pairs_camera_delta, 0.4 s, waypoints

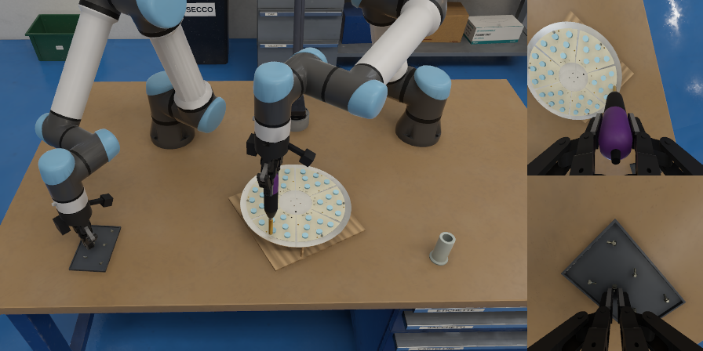R -469 173 1250, -1 71 70, 69 51 -51, 6. L 18 14 1097, 0 71 70, -32 66 -68, 35. Camera 1034, 0 -71 -70

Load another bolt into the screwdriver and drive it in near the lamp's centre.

R: position x=+0 y=+0 z=+0 rotation rx=-0.1 ry=-0.1 rz=+0.0 grip=-6 | L: position x=+0 y=-1 z=-1 grip=-10
